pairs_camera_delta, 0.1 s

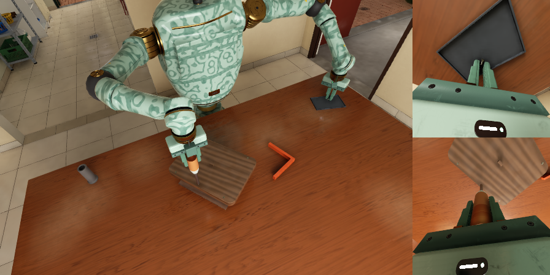R -47 72 727, 11 65 76, 92 -35 17, 34. L 652 -214 1184, 11 65 75, -72 -47 51, 10. Base. Camera 840, -11 -65 -75

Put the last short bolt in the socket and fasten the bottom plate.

R: position x=+1 y=+3 z=+3 rotation rx=-0.1 ry=+0.0 rz=+0.0 grip=-10 | L: position x=+0 y=+0 z=+0 | base forward=+0 left=+0 turn_left=+0.0
